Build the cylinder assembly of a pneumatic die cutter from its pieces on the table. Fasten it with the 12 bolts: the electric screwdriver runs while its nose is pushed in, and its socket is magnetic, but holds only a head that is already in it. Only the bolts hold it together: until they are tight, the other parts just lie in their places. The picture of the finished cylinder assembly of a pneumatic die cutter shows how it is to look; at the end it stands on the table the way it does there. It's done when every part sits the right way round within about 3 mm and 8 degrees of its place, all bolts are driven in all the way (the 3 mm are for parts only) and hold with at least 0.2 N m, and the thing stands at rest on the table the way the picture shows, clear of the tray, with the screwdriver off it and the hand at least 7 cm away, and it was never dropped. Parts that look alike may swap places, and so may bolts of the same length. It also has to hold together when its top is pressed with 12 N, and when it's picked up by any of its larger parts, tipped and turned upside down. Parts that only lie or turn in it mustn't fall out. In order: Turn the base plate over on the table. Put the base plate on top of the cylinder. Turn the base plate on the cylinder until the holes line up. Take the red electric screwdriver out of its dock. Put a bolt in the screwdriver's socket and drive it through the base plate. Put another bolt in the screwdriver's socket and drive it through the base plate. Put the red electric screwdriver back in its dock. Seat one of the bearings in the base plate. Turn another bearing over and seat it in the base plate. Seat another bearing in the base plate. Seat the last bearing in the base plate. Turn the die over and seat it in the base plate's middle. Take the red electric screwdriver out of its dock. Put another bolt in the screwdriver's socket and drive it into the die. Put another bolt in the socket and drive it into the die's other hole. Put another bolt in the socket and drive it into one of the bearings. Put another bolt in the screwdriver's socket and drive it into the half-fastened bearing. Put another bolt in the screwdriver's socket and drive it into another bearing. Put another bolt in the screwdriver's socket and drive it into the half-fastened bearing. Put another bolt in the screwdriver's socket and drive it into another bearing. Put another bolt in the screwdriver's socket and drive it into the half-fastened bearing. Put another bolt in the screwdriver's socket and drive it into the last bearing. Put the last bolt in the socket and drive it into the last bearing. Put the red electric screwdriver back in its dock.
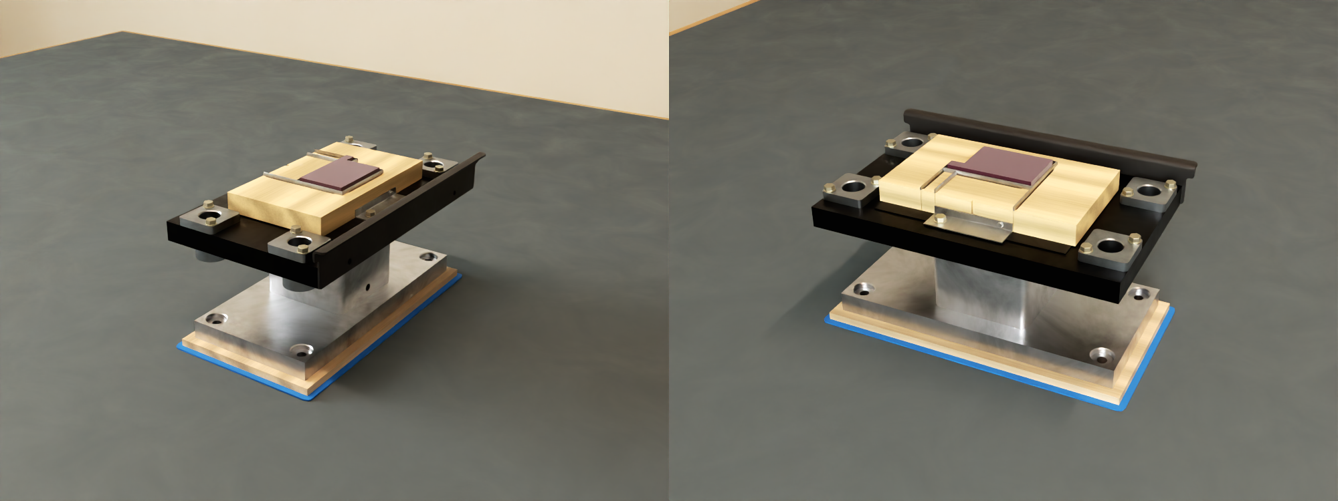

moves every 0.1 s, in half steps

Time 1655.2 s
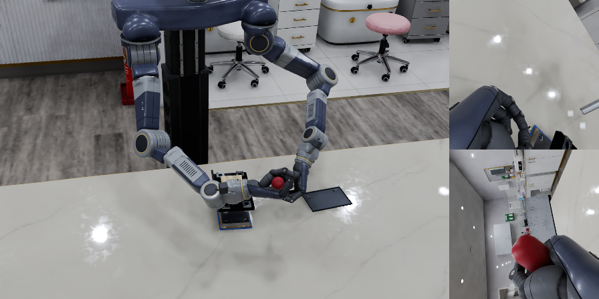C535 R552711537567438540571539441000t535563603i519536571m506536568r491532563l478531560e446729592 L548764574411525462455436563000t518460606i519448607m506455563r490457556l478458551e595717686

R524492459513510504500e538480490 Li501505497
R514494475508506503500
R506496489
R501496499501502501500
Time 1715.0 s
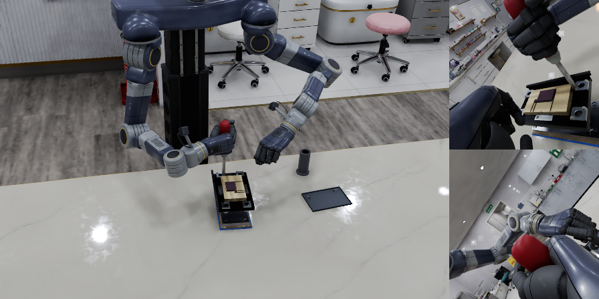C535 R509722612529489595595491470000t535563603i520536571m506536568r491532563l478531560e426748633 L537749592479596480568529567006t518468606i518438608m507456574r490460566l479461560e599710688

Rr499511491
hold
R499498504
hold
R496498504
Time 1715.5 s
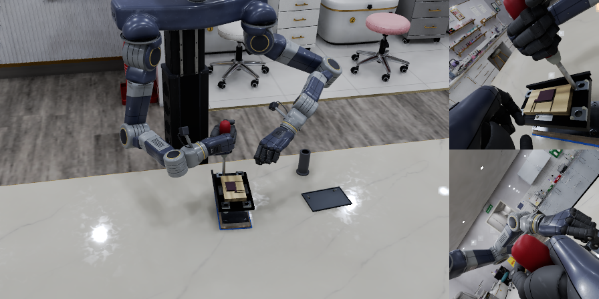C535 R509722612529489595595491470000t535563603i520536571m506536568r491532563l478531560e426748633 L537749592479596480568529567006t518468606i518438608m507456574r490460566l479461560e599710688

hold
R496500501
R497500500
hold
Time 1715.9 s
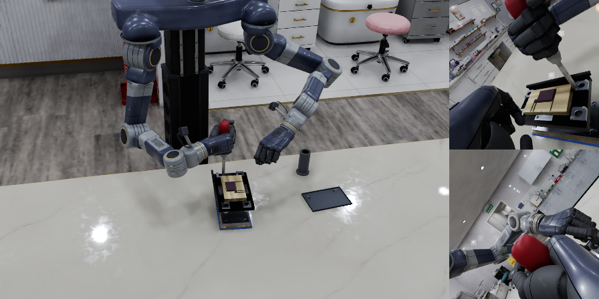C535 R508722612529489595595491470000t535563603i520536571m506536568r491532563l478531560e426748633 L537749592479596480568529567006t518468606i518438608m507456574r490460566l479461560e599710688

R500498500
hold
Rm499509488
R499500504
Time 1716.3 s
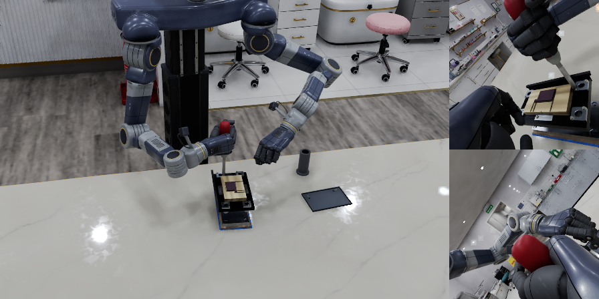C535 R509722611529489595595491470000t535563603i520536571m505536568r491532563l478531560e426748633 L537749592479596480568529567006t518468606i518438608m507456574r490460566l479461560e599710688

Rl501509489
Rr499512492
R497500503m500509488
hold
hold
hold
hold
Rl500509489
Rm501509488
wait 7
Rm500509488
hold
hold
hold
hold
Rr498511491
hold
hold
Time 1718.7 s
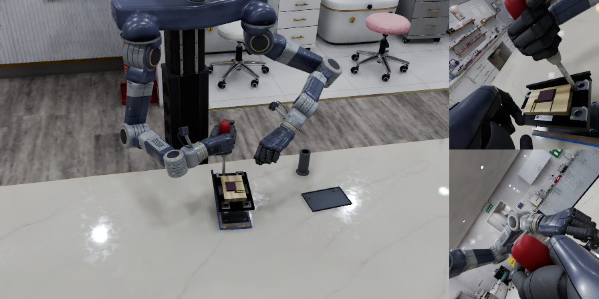C535 R509722612529490595595491470000t535563603i520536571m505536568r490532563l478531560e426748633 L537749592479596480568529567006t518468606i518438608m507456574r490460566l479461560e599710688

hold
hold
Rm499509488
hold
hold
hold
Rr499512492
Rm500509488
hold
hold
hold
Rm501509488
Rr499511491
hold
hold
hold
hold
hold
hold
hold
Rm500509488
Rr499512492
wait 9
Rm499509488
hold
hold
hold
hold
Rm500509488
hold
Rr499511491
hold
Ri501510484
Rm501509488
hold
hold
R499500501
R499504501i503509484
R497508503
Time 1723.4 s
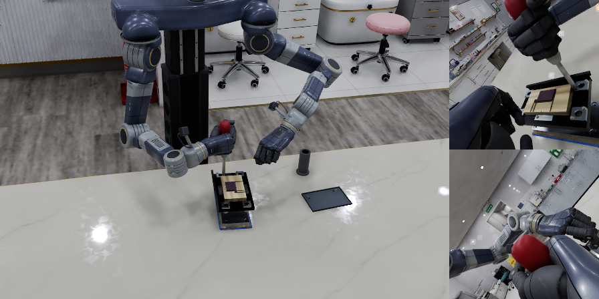C535 R509723612529490595595491470000t535563603i519536571m506536568r491532563l478531560e426748633 L537749592479596480568529567006t518468606i518438608m507456574r490460566l479461560e599710688

R497508503
R499508501
R500508503m500509488
R500508503
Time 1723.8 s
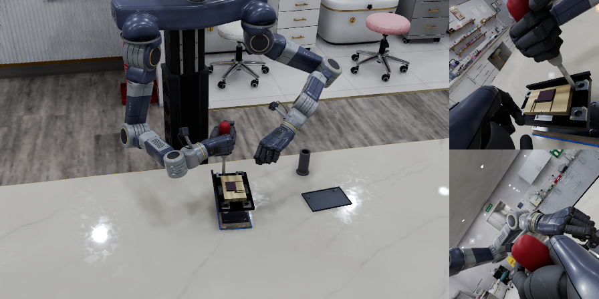C535 R509724612529491595595491470000t535563603i520536571m506536568r491532563l478531560e426748634 L537749592479596480568529567006t518468606i518438608m507456574r490460566l479461560e599710688

R499508501
R499508501
hold
Rm499509488
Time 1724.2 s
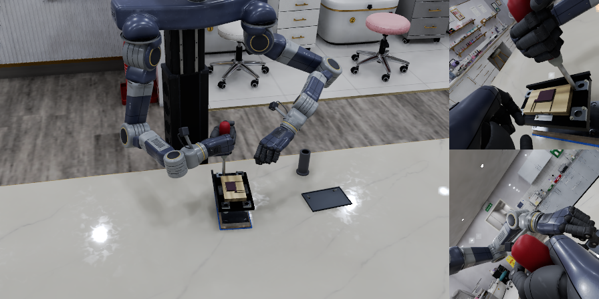C535 R509724612529491595595491470000t535563603i520536571m506536568r491532563l478531560e426748634 L537749592479596480568529567006t518468606i518438608m507456574r490460566l479461560e599711688

Rr498512492
hold
R500508500e521504516
R500510500
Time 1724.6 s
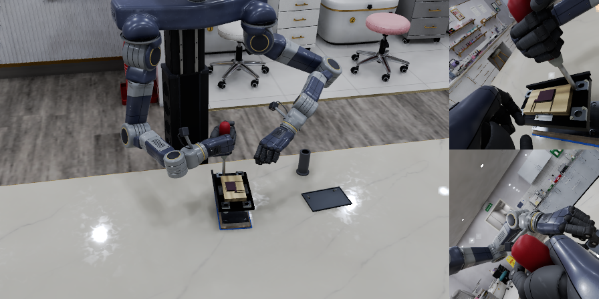C535 R509724612529491595595491470000t535563603i520536571m505536568r491532563l478531560e428749635 L537749592479596480568529567006t518468606i518438608m507456574r490460566l479461560e599711688

hold
hold
hold
Rm500509488
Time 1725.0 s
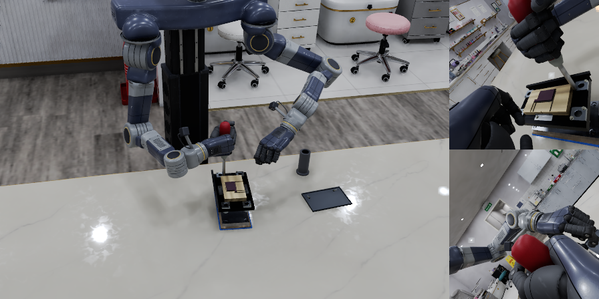C535 R509724613529492595595491470000t535563603i520536571m505536568r491532563l478531560e429749635 L537749592479596480568529567006t518468606i518438608m507456574r490460566l479461560e599711688

hold
R499510499
hold
Rr499511491l500509489
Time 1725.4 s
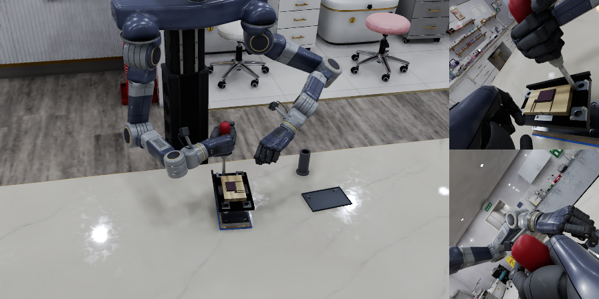C535 R509724613529492595595491470000t535563603i520536571m505536568r491532563l478531560e429749635 L537749592479596480568529567006t518468606i518438608m507456574r490460566l479461560e599710688

hold
hold
hold
hold
